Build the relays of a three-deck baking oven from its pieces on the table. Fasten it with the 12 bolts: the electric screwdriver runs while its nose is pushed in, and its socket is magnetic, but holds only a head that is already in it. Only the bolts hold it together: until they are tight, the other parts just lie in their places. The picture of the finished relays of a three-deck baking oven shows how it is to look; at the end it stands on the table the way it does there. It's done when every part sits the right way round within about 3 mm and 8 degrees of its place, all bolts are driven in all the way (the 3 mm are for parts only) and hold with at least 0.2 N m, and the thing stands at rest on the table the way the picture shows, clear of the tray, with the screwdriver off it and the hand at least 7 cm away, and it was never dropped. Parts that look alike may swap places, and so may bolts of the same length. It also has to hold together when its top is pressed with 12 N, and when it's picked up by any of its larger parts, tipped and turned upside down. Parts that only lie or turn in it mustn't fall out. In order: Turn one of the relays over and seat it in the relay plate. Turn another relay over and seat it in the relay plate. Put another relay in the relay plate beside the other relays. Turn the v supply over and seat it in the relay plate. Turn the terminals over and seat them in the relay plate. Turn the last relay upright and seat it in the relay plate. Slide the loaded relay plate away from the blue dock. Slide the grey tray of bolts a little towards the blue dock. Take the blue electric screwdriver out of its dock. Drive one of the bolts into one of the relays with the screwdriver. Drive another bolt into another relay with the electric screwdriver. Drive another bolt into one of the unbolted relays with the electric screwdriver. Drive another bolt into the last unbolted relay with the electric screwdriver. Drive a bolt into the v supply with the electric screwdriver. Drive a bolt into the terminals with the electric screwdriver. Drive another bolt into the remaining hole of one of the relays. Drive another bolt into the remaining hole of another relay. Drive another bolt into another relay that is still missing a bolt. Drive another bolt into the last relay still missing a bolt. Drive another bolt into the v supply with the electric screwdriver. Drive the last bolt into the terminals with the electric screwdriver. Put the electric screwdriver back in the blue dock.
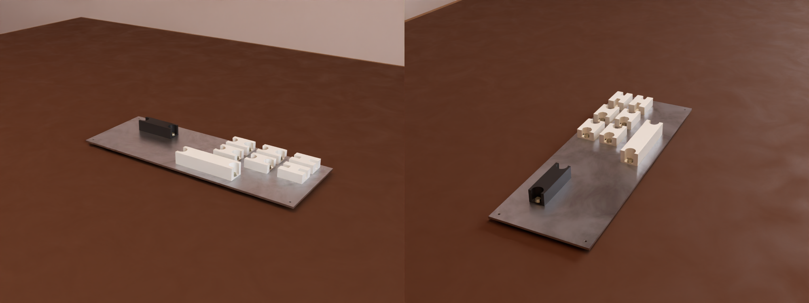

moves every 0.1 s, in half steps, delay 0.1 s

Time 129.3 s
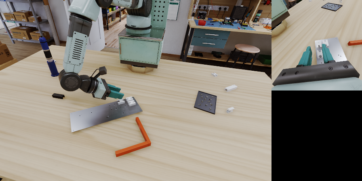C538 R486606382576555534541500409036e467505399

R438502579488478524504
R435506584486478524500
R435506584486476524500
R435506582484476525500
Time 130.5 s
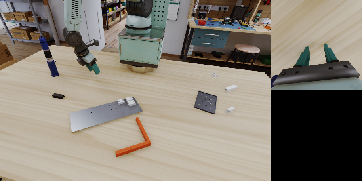C538 R443607433521594527579500439048e457475421

R418504565476480517500
R413502563476478517500
R410502559475478515500
R411502555476480511500
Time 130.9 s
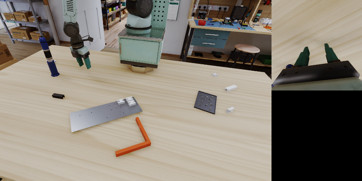C538 R424608447506599511588500453052e444471441

R409500555476480511505
R408500550474478511500
R409500547473480509500
R411500547475482507497
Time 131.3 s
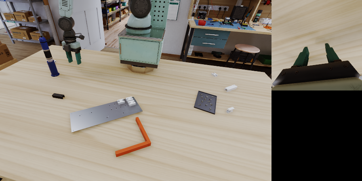C538 R404608459498600493595500468057e432473472

R411500547475482507500
R409500547474480505500e491560620
R407500548472480505500
R410500545472480505500
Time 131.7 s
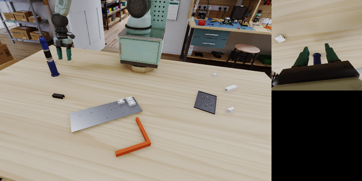C538 R384608469496596474599499483054e429483501

R409500547474482503500
R410500545473482501500
R422506540476484502500
R442518530482488503500
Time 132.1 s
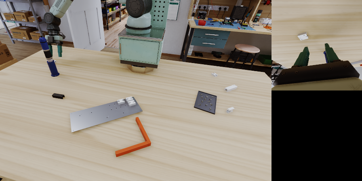C538 R365608479500589455600499498054e426503517

R465520518490492501500
R485510506
hold
hold
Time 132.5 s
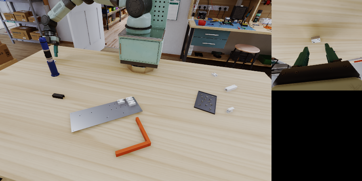C538 R356611483503585447600500505054e424518518

hold
R500500500
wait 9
R501508502
R502526506
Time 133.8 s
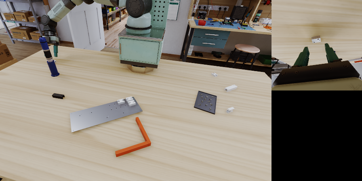C538 R356610483502585447600500505054e424518518

R502536506
R502532501
R501524502
R500516500
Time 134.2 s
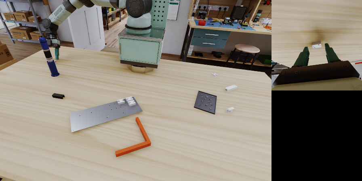C538 R357617484503585447600500505054e423522518

R500512500
hold
hold
R500500500500500500464
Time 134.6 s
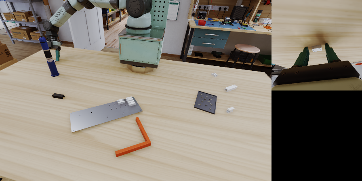C538 R357619484503585447600500505054e423525517

hold
hold
hold
hold
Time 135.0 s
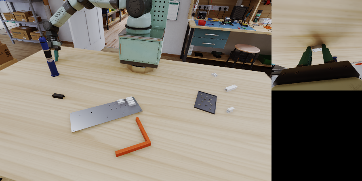C538 R357619484503585447600500505031e423525517

hold
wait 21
R500494500
R502472499
R501450498
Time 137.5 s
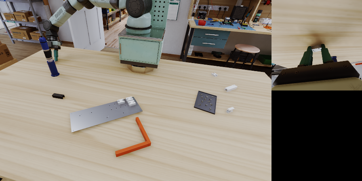C538 R357618484503585447600500505031e423524517

R499434498
R502426499
R502424499
R505424497502500499500
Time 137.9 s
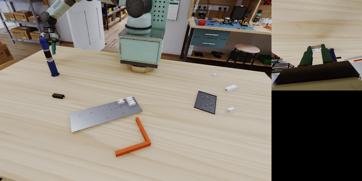C538 R357604484502585447600500504031e425513519

R516424490508498500500
R527424485515498500500
R539430477521500501500
R552432471525500500500
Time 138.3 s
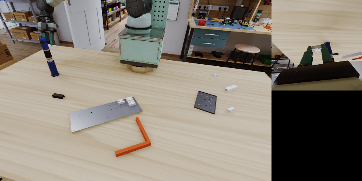C538 R361587481502589454600500505031e429496517

R563438466531500500500
R569446463533500501500
R570454461535500501500
R571460456537500500500
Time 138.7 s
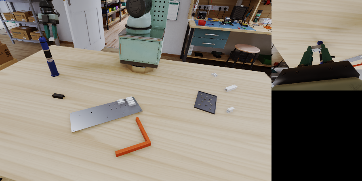C538 R375575474501597476600500504031e437472505

R569468457537500500500
R564474460535500501500
R561480457537500500500
R555486456537500500500
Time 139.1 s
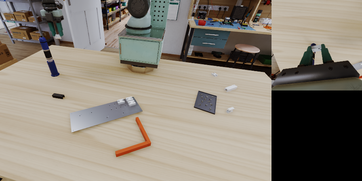C538 R390568464499600503600501504031e448456484

R548494454537500500500
R543500451537500500500
R537508451535500501500
R532514450535500501500
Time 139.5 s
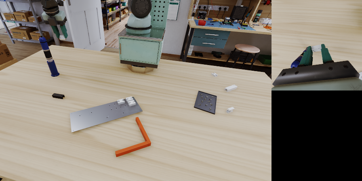C538 R400567454498595531600500504031e453453466

R526522450535500501500
R521528449537500500500
R517534448537500500500e478560417
R515542446535500501500
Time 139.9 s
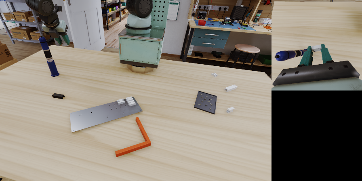C538 R406572443498583556600500504031e450461447

R513550447535500501500
R513556447535500501500
R512562451533500501500
R510564460528498503500
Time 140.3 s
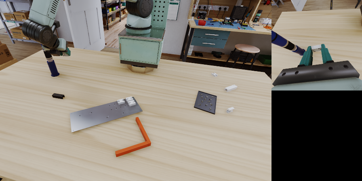C538 R409583431498565576600500504031e446479428

R506562469519498501500
R503558481513500501500
R501554489508500500500
R500550494
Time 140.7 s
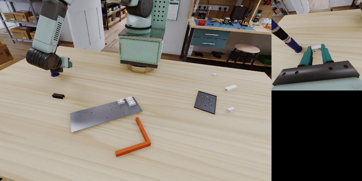C538 R410596426497554584600500504031e445499416

R499548498
R500548500500500500500
R501550502
R501550502
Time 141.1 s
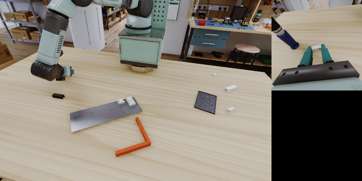C538 R410607425497553585600500504031e444510413

R500544500
R500538500
R500530500
R499522498
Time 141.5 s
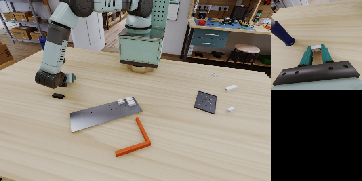C538 R410616425497553585600500504031e444518412

hold
R500504500
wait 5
R500502500498500501523
Re493498506
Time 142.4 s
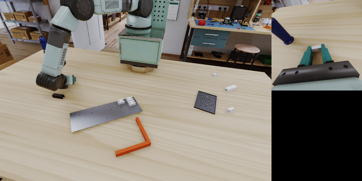C538 R410618425497553585600500504031e444521411

hold
R500500500
hold
hold
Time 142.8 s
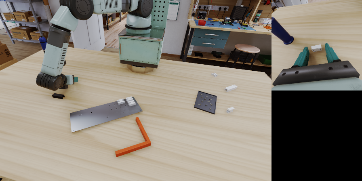C538 R410618425497553585600500504054e443521412

hold
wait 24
R500490500
R500464500
R498444501498500501500
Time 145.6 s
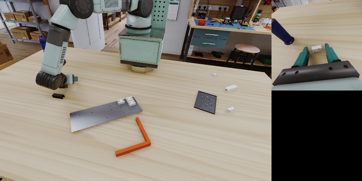C538 R410616425496553585600500504054e443520412

R494440500490500501500
R489450497481500499500
R484472494472500497500
R480492493467500499500
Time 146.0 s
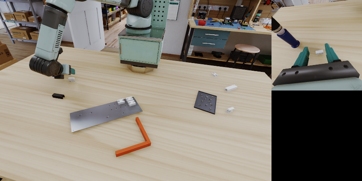C538 R408605424496562579600500504054e443506415

R478502494463500500500
R478506494462500498500
R478506494462502498500
R481506493462500498500
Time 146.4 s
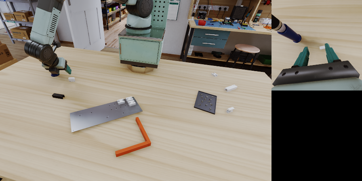C538 R404605423498581559600500504054e439494425

R486506493462500498500
R490506494460500498500
R493504498463500500500
R496504501463500500500
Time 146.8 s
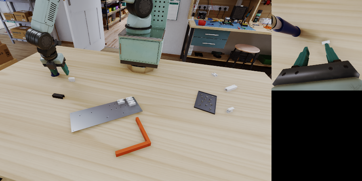C538 R401606422499594533600500504054e435487437

R501504502462500498500
R503502503462500498500
R508502506462500498500
R513502509462500498500
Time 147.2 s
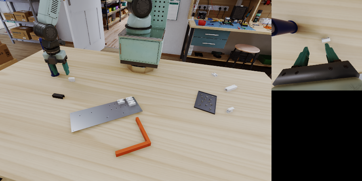C538 R401607423500600505600500504054e432481451

R517502510462500498500
R518500514462500498500
R520500513462500498500
R521500515460502498500
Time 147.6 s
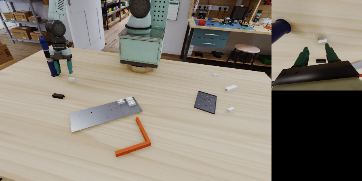C538 R404607425501597478600500504054e427480471

R523500515462500498500
R522502513467500499500
R517512510473500499500
R510518506481500499500
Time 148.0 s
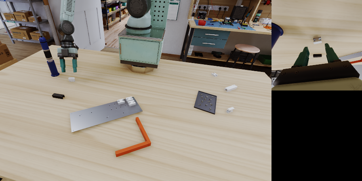C538 R409608428502588453600500504054e425488497

R505512503
hold
hold
hold
hold
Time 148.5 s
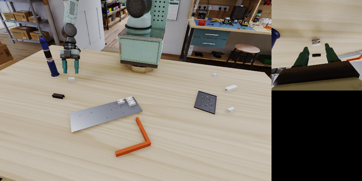C538 R410610429503585448600500504054e425495506

hold
hold
R500500500498500501500
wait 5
R499506498
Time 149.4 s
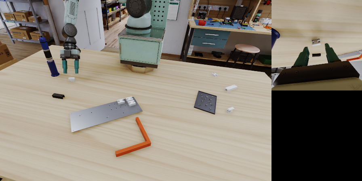C538 R410610429502585447600500504054e425495506

R499524496500496500500
R498536494500494500500
R499534496
R500524500
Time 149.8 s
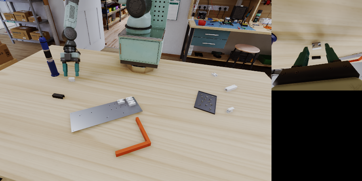C538 R410616428504585447600500507054e423500506

R500518500
R500512500
R500506500
hold
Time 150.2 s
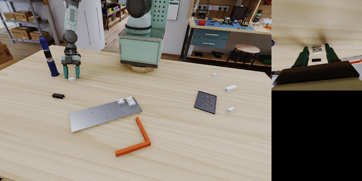C538 R410619428504585447600500507054e422503505

hold
R500500500500500500464
hold
hold
hold
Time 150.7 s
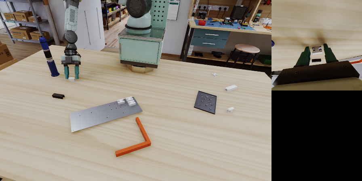C538 R410619428504585447600500507039e422503505

hold
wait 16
R500492500
R500468500
R503448497504500501500
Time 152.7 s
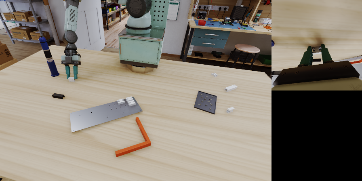C538 R410619428504585447600500507031e422503505

R521444486513496501500
R539456475521494501500
R553474467529494500500
R560492461536492503500
